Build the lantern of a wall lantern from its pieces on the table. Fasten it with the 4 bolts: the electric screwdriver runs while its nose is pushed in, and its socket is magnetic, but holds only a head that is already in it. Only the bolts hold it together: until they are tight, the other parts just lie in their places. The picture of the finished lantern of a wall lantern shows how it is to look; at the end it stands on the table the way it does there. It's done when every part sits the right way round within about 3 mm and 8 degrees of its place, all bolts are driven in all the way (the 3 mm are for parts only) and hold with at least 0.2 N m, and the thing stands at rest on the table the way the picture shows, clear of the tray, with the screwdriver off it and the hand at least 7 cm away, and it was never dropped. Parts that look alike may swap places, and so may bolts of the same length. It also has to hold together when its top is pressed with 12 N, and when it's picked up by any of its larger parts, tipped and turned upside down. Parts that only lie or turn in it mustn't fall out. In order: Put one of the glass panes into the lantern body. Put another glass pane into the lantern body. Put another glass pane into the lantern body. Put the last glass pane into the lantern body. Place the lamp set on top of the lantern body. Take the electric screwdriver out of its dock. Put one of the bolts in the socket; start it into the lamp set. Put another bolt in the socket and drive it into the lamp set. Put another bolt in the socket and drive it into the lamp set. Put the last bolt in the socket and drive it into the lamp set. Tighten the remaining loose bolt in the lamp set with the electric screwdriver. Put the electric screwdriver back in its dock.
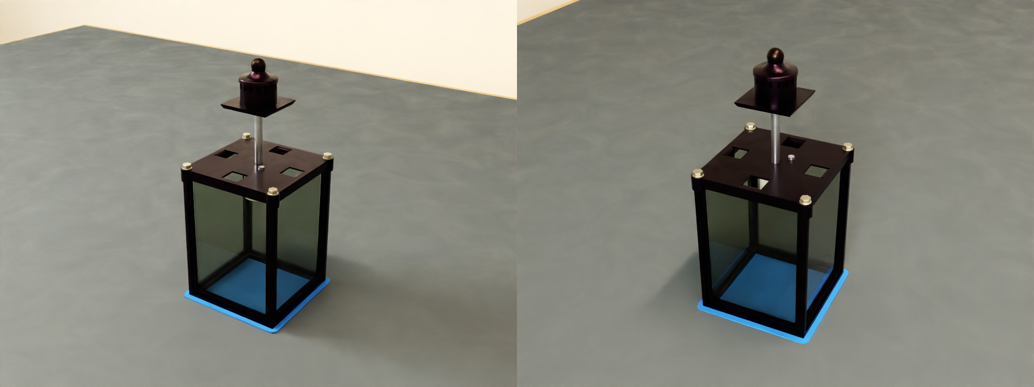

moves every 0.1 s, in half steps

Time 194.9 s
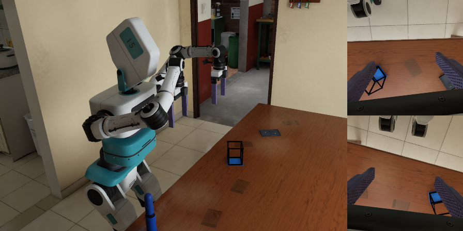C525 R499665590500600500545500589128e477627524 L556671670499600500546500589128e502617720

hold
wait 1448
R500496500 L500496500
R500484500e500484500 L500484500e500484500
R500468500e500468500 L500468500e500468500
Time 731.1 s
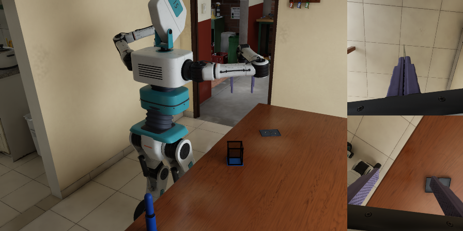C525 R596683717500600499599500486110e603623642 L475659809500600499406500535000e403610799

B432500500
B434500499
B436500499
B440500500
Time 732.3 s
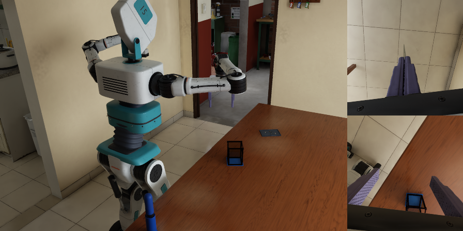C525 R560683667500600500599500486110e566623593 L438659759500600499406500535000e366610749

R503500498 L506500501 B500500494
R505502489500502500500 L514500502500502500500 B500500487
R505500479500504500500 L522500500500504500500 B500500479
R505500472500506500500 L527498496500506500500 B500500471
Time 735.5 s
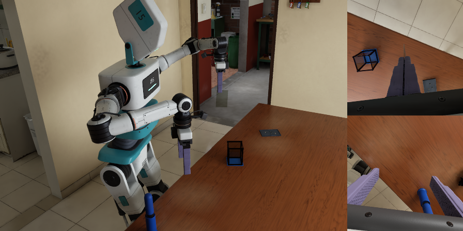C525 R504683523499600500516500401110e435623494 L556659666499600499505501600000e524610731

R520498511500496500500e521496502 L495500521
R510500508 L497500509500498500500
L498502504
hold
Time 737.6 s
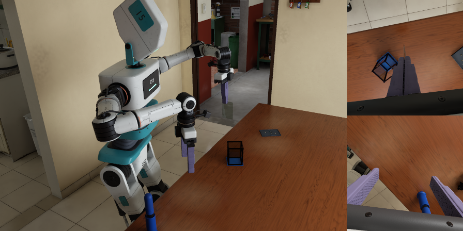C525 R506683524499600500517500402110e438623495 L562670648505600500563497577000e532612719

L522530431503562493500
L524534430504560492500
L524534430504560492500
L522534431504560492500e518508441
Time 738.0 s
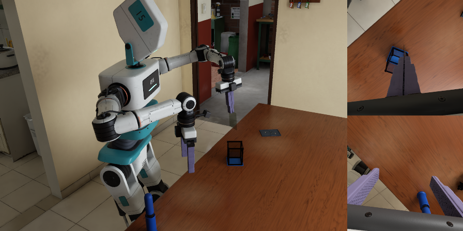C525 R506683524499600500517500402110e438623495 L568677632510600500591491540000e538615705

L522532431504560492500
L522530434504558492500
L520528442505550494500
L516524453505540494500
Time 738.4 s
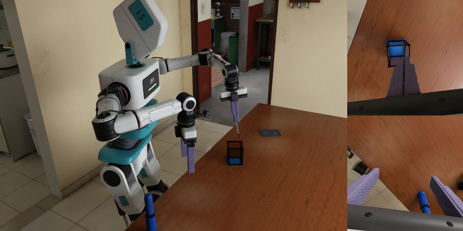C525 R506683524499600500517500402110e438623495 L573684618514599499599486500000e541617692

L509526472502526496500
L505526489500512497500
L503516498499504498500
hold
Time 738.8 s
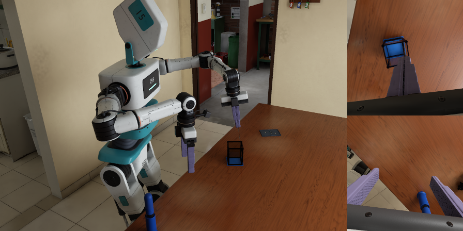C525 R506683524499600500517500402110e438623495 L574688616515599499598485491000e541620688

hold
hold
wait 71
L498506501
L497518502496500498500
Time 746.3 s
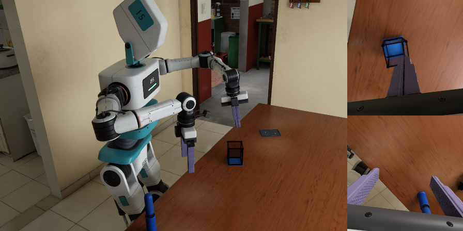C525 R506683524499600500517500402110e438623495 L574688616515599498598485491000e541620689

L496528505495500496500
L496534505495500496500e499510516
Re500502500 L497542502497500495500
L496550501498500494500
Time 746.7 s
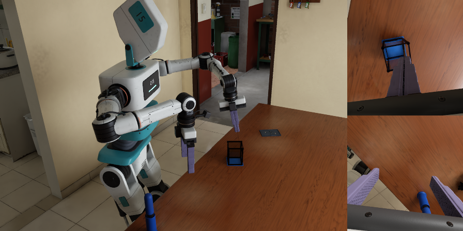C525 R506683524499600500517500402110e438624495 L573696616518598495598481491000e541623692

L496558501499500491500
L494566502499500491500
L497556500499500491500
L499544498500500493500
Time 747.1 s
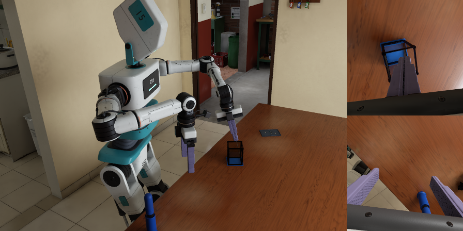C525 R506683524499600500517500402110e438623495 L572709616525597494596475492000e542628693

L500534500499502496500
L504526499
L507518500
L504514499
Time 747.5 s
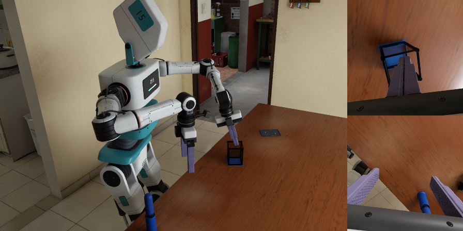C525 R506683524499600500517500402110e438623495 L573715616527596494596473491000e542632692

L503510500
L504504499
L504502499
L504504499
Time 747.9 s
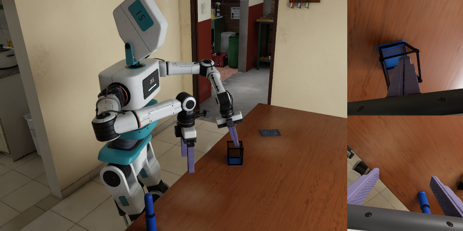C525 R506683524499600500517500402110e438623495 L573716616526596494596473491000e542632692

L503506500
hold
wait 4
L500506500
L497504502
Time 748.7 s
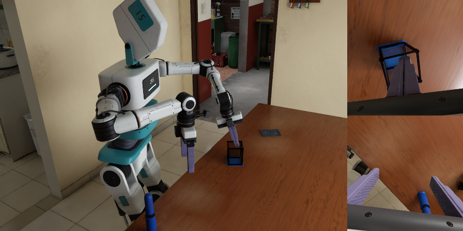C525 R506683524499600500517500402110e438623495 L573716616526596494596473491000e542633692

L497502502
L503500500
L506502501
L504504499
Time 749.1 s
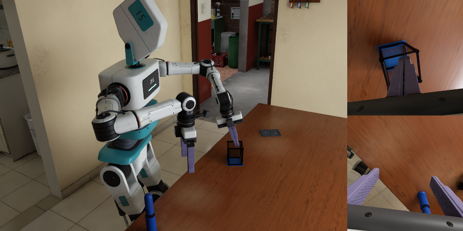C525 R506683524499600500517500402110e438623495 L573716616526596494596473491000e542633692

L503506500
hold
hold
hold
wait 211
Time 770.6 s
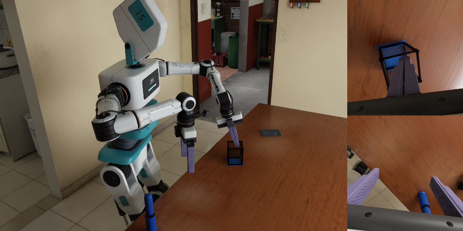C525 R506683524499600500517500402110e438623495 L573716616526596494596473491000e542633692

hold
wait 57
L503506500502498499514
L503506500502498499507
hold
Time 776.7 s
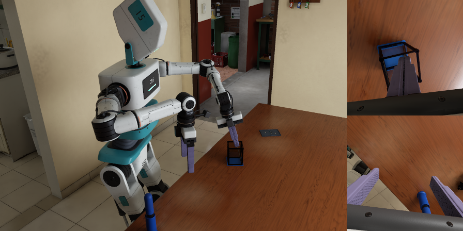C525 R506683524499600500517500402110e438623495 L573716616526596494596473491000e542633692

hold
L500496500499500496500
L496486501499500484509
L497482502497500475519
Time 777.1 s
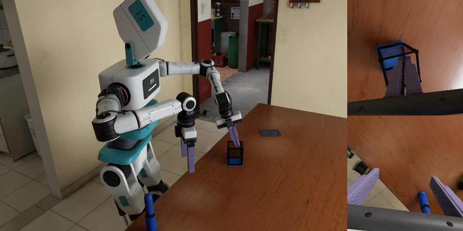C525 R506683524499600500517500402110e438623495 L573716616532595494594468492004e542632692

L501488502497500475500
L504494499499500481530
L508498497
L508496497
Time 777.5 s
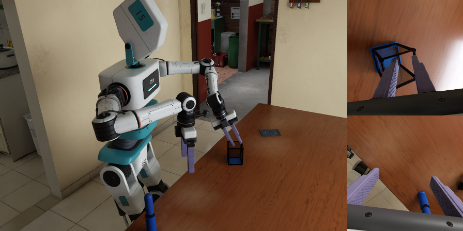C525 R506683524499600500517500402110e438623495 L574714616544589493589455492035e541632693

L512496499
L514496500
L520498498
L525498497
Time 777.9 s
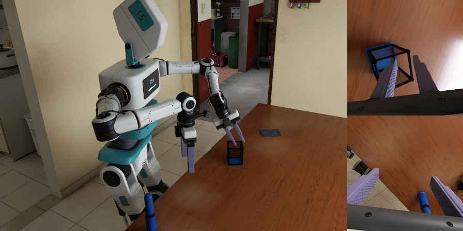C525 R506683524499600500517500402110e438623495 L578713616544589493589455492034e542631693

L525500497
L520500498
L513500498
L509500499
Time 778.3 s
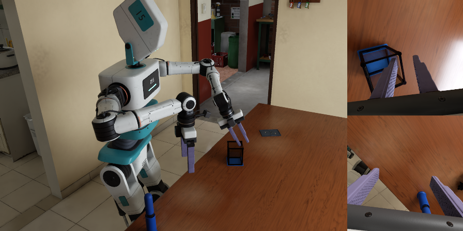C525 R506683524499600500517500402110e438623495 L582713616544590493589455492034e542632692

L509500499
L506500498
hold
L502500499
L497500500
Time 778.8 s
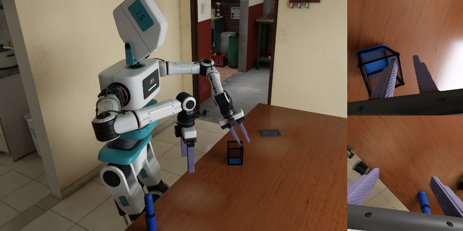C525 R506683524499600500517500402110e438623495 L583713616544590493589456492035e542632691

L494500499
L493500500
L492500503e500492503
Re500500500 L492500503
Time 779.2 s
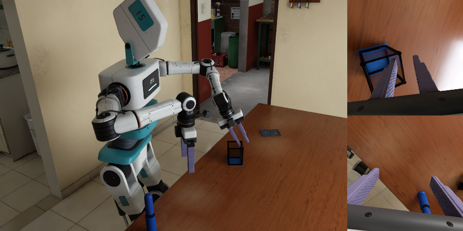C525 R507683524499600500517500402110e438622495 L582713616544589493589455492034e542631692

L493500500
hold
L500498500
hold
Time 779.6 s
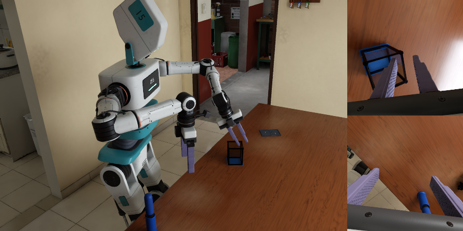C525 R506683524499600500517500402110e438623495 L581713616544589493589455492034e542631692

hold
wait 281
R500502500502498499464 L498496501
R496506498509492496500 L491486501
R495512496516486491500 L487476502501500504500
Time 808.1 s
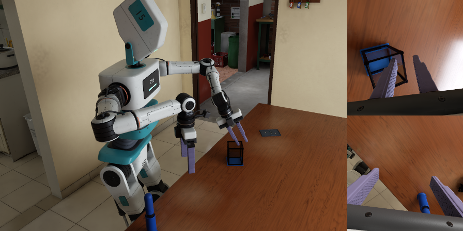C525 R506683524501600503520502402110e436623494 L580712616544589493589455492034e542631692

R503514491521480485500 L487464499501500516500e501474502
R522514482527478476500 L488454504501500526540
R548512471532482465500 L484448519502498530540
R569508462535486459500 L480448538503494529540
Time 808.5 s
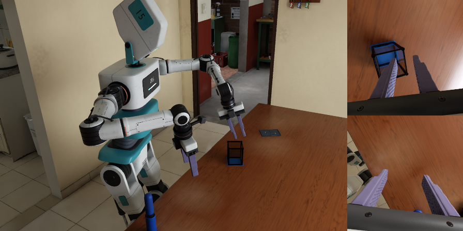C525 R511686520516596524536517408074e426626494 L577702618529596494595471492034e541625694

R581504456533490453500 L476458563500490522540
R585502448532496451500 L472470583500488514540
R585504443530504452500 L468476591501488512540
R580508440527508455500 L469476588501488512535e475484576
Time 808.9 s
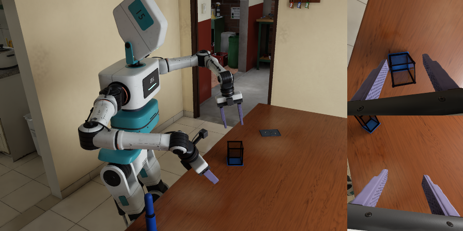C525 R530687510545576547547524415074e425630494 L570694634517599496599483500074e538622709

R570512432524514454500 L470476587502488510500
R556516422522520455500 L473476587502486510500
R531526415518526463500 L473474587502486510500
R505534416513530469500 L473474587502488510500
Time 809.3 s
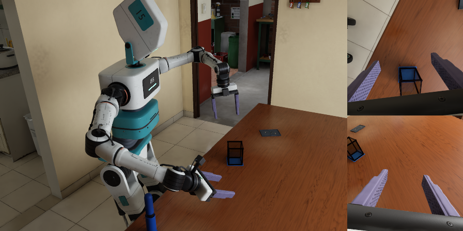C525 R541691493572549549543525413074e429638494 L564689653509600498599491510110e531620725

R478542420506532477500 L472474585502488510500
R457546428501532484500 L472476578502488510500
R444546437497532492500 L476478568504490509500
R435546445494530499500 L481484557503490508500
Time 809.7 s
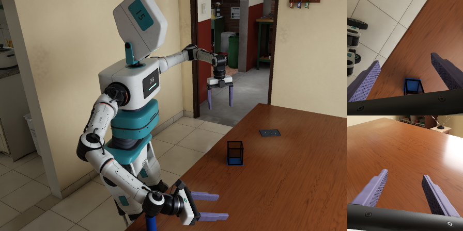C525 R533701476587538530523522405074e420641495 L558683670502600499598498518110e522620738

R430548452494528502500 L485490542503492505500
R428550455492526503500 L491494528502496503500
R423550456490524507500 L498498514
R423546459489524508500
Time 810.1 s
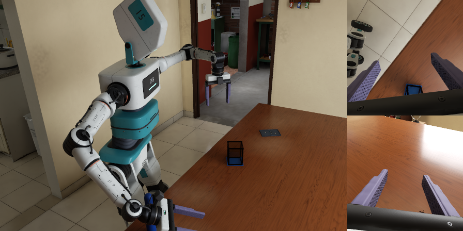C525 R517712466590542510503516401074e410636496 L556682677500600500598500521110e518621742

R419544464489524508500
R417546468490522510500
R417544468488522511500
R421542470488522511500
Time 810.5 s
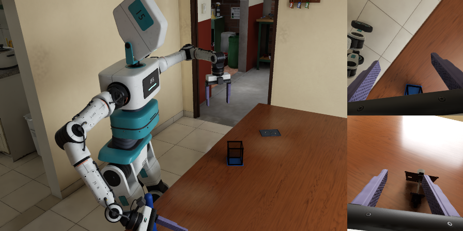C525 R498722458587549490485507401074e405630497 L556682677500600500598500521110e518621742

R430538473490518510500
R452532477492514506500
R487526485495508503500
R511518492
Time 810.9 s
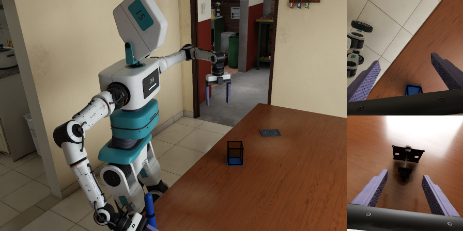C525 R488729453583552478474500403074e404630497 L556682677500600500598500521110e518621742

R514508495
hold
hold
hold
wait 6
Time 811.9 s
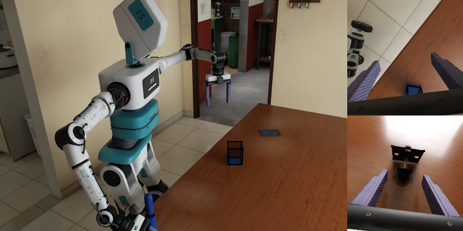C525 R489730452582552478474500403074e405632497 L556682677500600500598500521110e518621742

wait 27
R500500500500500500482
R509504499
R522512497500502500500
R528516495
